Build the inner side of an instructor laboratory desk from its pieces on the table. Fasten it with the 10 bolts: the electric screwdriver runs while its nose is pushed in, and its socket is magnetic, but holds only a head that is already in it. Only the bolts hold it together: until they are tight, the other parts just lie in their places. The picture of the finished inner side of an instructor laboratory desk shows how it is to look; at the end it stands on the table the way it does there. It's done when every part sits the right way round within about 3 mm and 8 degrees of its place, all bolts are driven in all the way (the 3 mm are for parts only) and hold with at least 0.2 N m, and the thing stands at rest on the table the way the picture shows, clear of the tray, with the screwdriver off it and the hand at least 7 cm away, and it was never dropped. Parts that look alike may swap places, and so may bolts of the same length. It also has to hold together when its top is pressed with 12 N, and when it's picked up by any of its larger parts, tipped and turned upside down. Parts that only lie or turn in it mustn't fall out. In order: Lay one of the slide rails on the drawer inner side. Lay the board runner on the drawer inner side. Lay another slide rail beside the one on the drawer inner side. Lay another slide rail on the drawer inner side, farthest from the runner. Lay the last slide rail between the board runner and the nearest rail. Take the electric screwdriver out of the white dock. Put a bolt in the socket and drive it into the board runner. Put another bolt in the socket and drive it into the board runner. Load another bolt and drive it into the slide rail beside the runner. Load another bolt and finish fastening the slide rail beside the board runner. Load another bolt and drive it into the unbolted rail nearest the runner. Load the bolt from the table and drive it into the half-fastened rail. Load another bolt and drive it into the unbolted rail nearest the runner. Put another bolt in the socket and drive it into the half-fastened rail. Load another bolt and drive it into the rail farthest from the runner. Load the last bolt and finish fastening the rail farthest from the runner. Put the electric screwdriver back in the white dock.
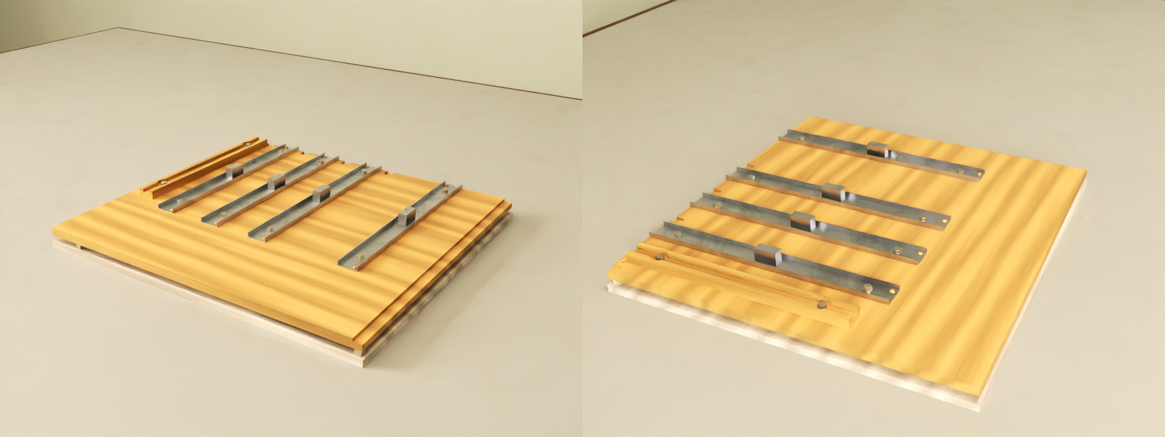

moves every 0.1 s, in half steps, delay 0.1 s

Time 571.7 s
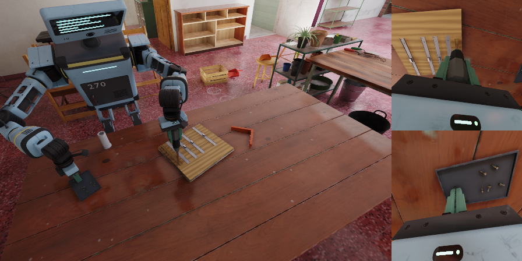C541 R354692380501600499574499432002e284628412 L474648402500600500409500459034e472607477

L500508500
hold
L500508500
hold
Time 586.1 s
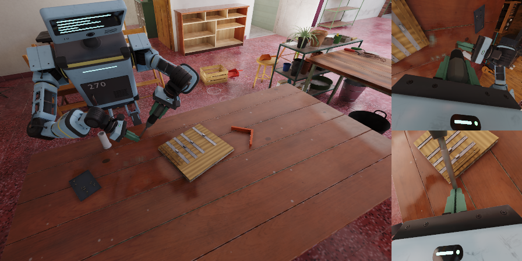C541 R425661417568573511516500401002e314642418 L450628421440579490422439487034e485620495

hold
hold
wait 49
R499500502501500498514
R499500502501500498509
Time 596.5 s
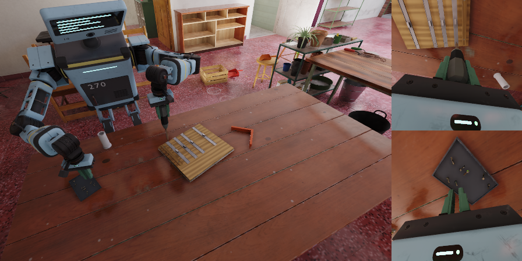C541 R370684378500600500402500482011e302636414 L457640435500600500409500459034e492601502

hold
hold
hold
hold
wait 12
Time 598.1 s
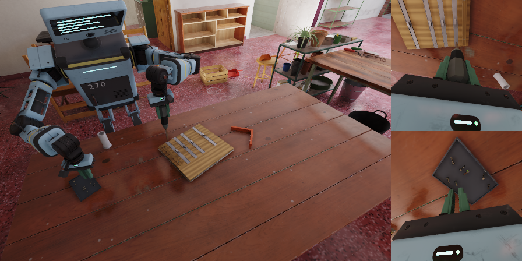C541 R370684378500600500402500482011e302636414 L457640435500600500409500459034e492601502

hold
hold
hold
hold
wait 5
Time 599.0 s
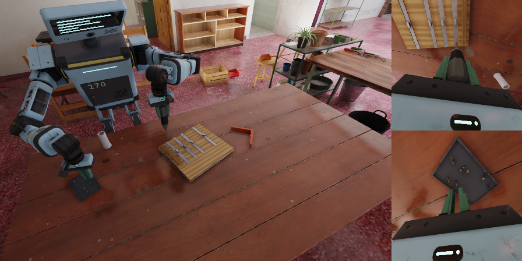C541 R370684378500600500402500482011e302636414 L457640435500600500409500459034e492601502

hold
hold
hold
hold
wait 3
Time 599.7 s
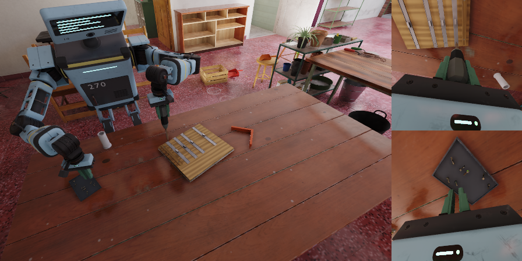C541 R370684378500600500402500482011e302636414 L457640435500600500409500459034e492601502

hold
hold
hold
hold
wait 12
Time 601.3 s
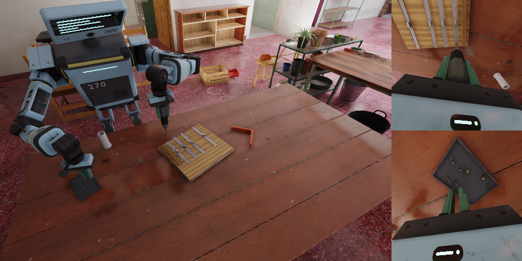C541 R370684378500600500402500482011e302636414 L457640435500600500409500459034e492601502

hold
hold
hold
hold
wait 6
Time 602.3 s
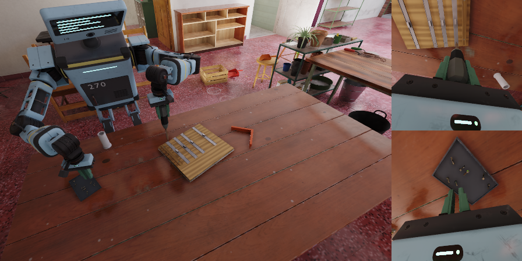C541 R370684378500600500402500482011e302636414 L457640435500600500409500459034e492601502

hold
hold
hold
hold
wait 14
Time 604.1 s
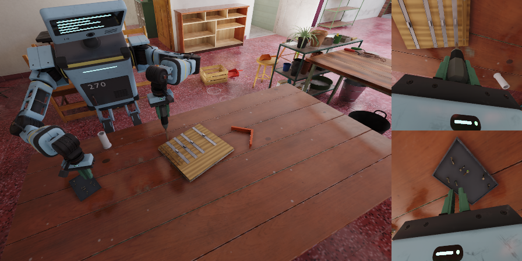C541 R370684378500600500402500482011e302636414 L457640435500600500409500459034e492601502

hold
hold
hold
hold
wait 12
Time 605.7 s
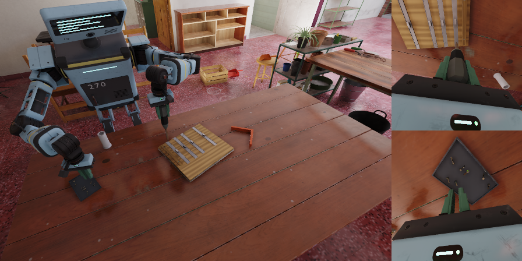C541 R370684378500600500402500482011e302636414 L457640435500600500409500459034e492601502

hold
hold
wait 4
R500502500 L499500502
R500514497 L499508502
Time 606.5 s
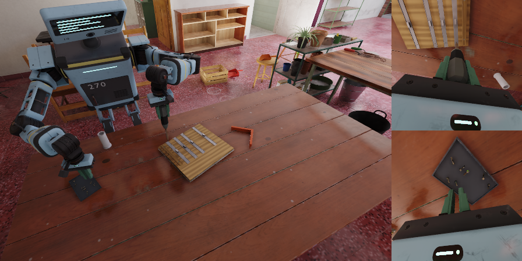C541 R370684378500600500402500482011e302636414 L457640435500600500409500459034e492601502

R500526493 L500518500
R500530493 L500520500
R499526494 L500514500
R500522497 L500510500
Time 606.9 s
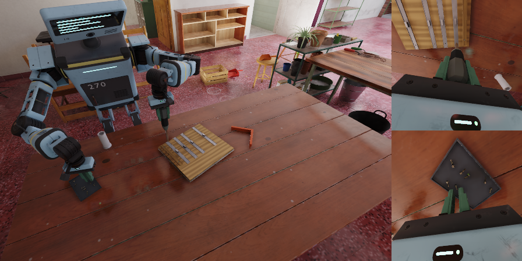C541 R370688377500600500402500482011e303637414 L457644435500600500409500459034e492603503

R501516498 L499508502
R500508500 L499506502
R500500500500500500496 L500504500
L500502500
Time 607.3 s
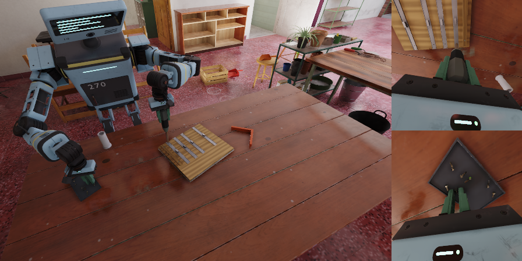C541 R370692377500600500402500482011e303639415 L457646436500600500409500459034e492604503

R500500500
hold
R500500500500500500497
hold
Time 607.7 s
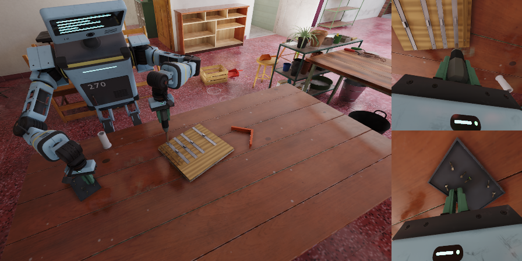C541 R370692377500600500402500482007e303639415 L457646436500600500409500459034e492604503

hold
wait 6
Re496488495 Le487570491
hold
hold
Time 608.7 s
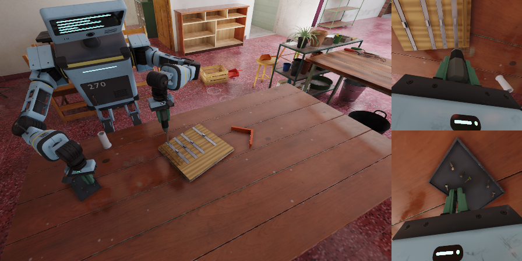C541 R370692376500600500402500482006e303637415 L457647436500600500409499459034e491609502

hold
hold
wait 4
R498500499 L502500501
R497500498 L503496500
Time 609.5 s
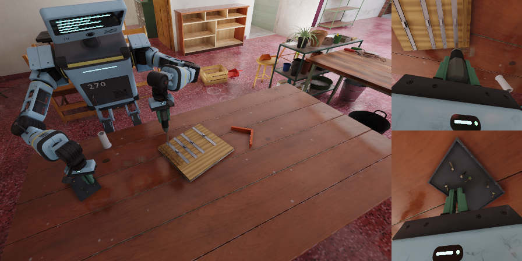C541 R370692377500600500402500482006e303637414 L457646436499600500409499459034e491613502

R497500498 L503494500
L500492500
R498500499500500500504 L500492500
hold
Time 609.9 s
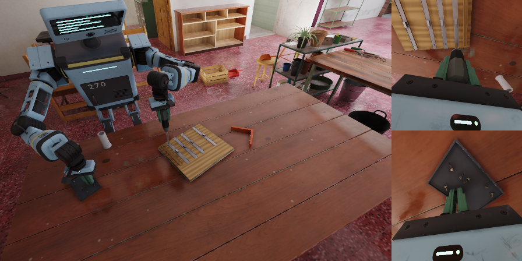C541 R370692376500600500402500482006e303637414 L457646436500600500409500459034e491612502

hold
hold
L500500500
L500502500
R500500503 L500504500
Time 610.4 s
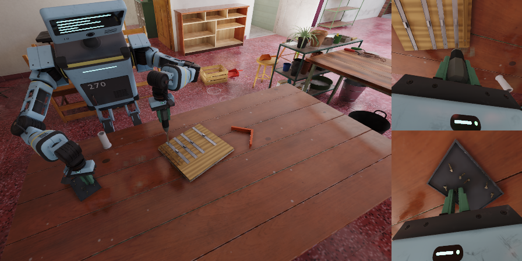C541 R370692376500600500402500482010e303637414 L458646436500600500409500459034e491612502

R498500506 L500502500
R498500506 L499500502
R499502504
L500498500
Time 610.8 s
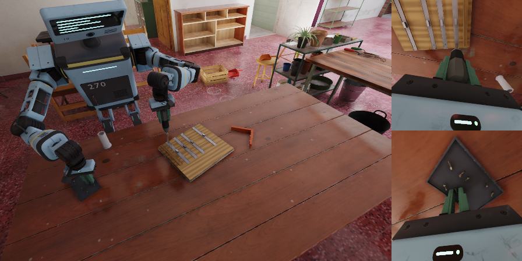C541 R370692377500600500402500482010e302637414 L458647436500600500409499459034e491613502

R499502502
R499502502500500500490
hold
hold
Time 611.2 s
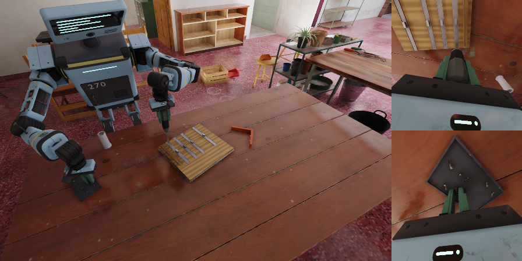C541 R370692377500600500402500482004e302637415 L458647436499600500409499459034e491613502

hold
hold
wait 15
R500498500 L500500500
R500486500 L500504500
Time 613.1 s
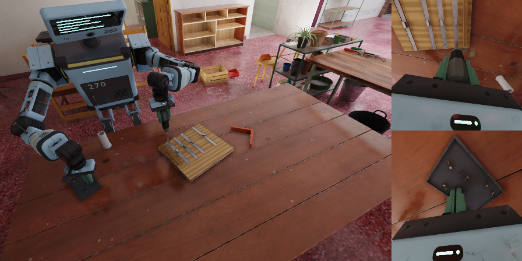C541 R370692377500600500402500482002e302637415 L458647436500600500409500459034e491613502

R502470501500498500500 L500508500
R507452505500494497500 L500510500
R513446509499488494500 L499508502
R522458518501480491500 L500508500
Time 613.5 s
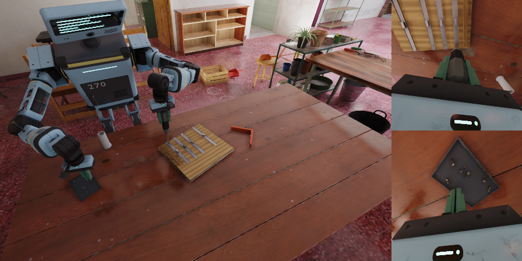C541 R371684378501600500402501479002e301635413 L458648435499600500409499459034e491614502

R530474523502474487500 L500508500
R536482525501470484500
R538486526500468483500
R538490529499468484500
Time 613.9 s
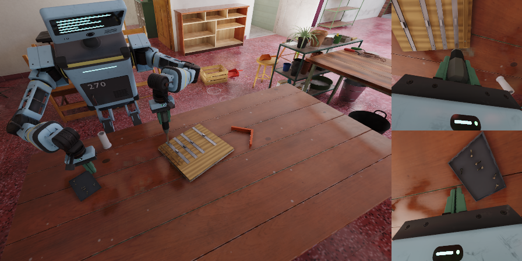C541 R377678383511599502409511459002e301634413 L457649435499600500409499459034e490614502

R537494528497470483500
R537494528497470483500 L502508501
R535492527497468483500
R537492528495468482500
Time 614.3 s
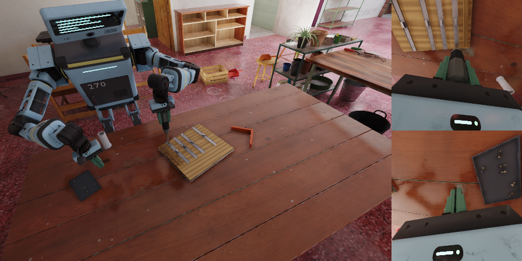C541 R385677390523597504424520439002e301635414 L458649436499600500409499459034e491614502

R537494528493470483500
R537492528493470483500 L500508500
R535492527493470483500
R535494527493472483500
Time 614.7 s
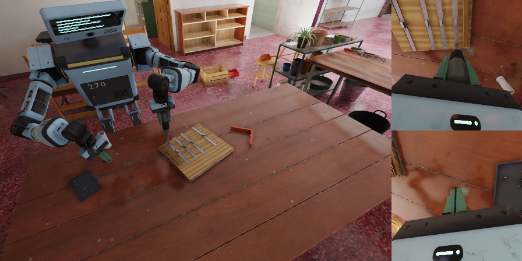C541 R393675396535594505443525421002e302637414 L458649436499600500409499459034e491614502

R537494528490472483500
R537492528488472482500
R538492526488472482500
R537492528488472482500 L500508500
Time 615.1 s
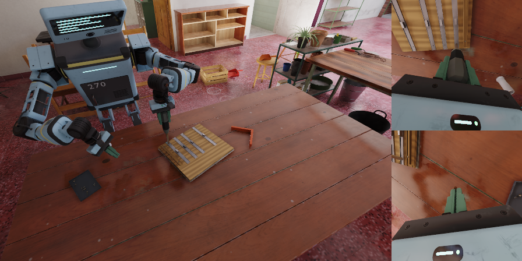C541 R401673402545589507465524409002e302639416 L458649435499600500409499459034e490614502

R535492527488472482500
R535492527487472481500
R535490527487474481500
R537490528484476481500 L502508501
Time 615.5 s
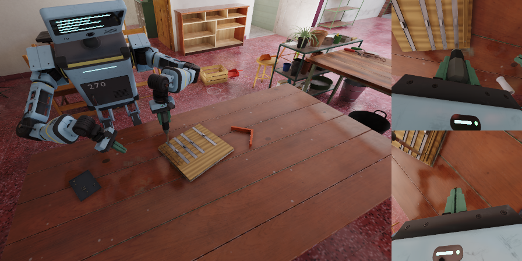C541 R409671408556583509489518402002e304641417 L457649435499600500409499459034e490614502

R537492528484476481500
R535494527484476481500
R530494523484478484500 L500508500
R523494519488482486500
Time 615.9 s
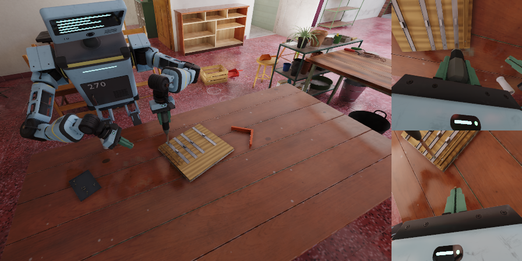C541 R417670414565576510509506401002e306643418 L458649436499600500409499459034e491614503

R516494511491490491500
R509498504496496495500
L500508500
hold
